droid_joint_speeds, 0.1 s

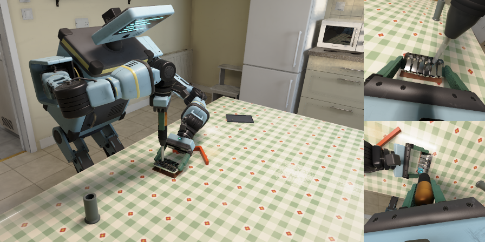R joints 127 28 -83 104 -82 99 47, 479 -95 961, 0 0 -100, 50 -87 0, 34. L joints 83 24 -71 94 -92 40 -38, 498 -81 793, 5 -86 -51, -100 -5 0, 104. Torso joints 352. Base. Camera 1109 -866 1429, -52 74 -41, 81 59 3

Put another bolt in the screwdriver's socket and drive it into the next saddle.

[0.00, 0.00, 0.00, 0.00, 0.00, 0.00, 0.00, 1.00, 0.00, 0.00, 0.00, 0.00, 0.00, 0.00, 0.00, 0.10, 0.000, 0.000, 0.000, 0.00]
